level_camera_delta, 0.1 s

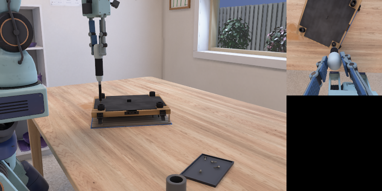R -169 79 1069, 1 100 0, 74 -1 -68, 36. Base. Camera 375, 0 24 97, 100 1 0

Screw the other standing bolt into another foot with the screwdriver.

R500499500500500500490 B500500500
